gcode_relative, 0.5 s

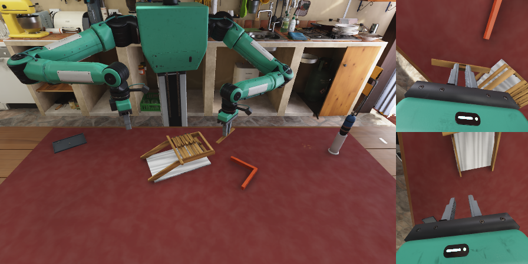R 444 -262 217, -1 0 -100, 99 17 -1, 32. L 441 179 93, 1 -1 -100, 61 -79 1, 17. Base. Camera 1194 -164 700, -77 21 -60, 25 97 1

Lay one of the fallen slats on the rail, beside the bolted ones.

T2 G91 G1 X1.0 Y-15.7 Z90.3 A0.1 B0.0 C-33.3 S8.5
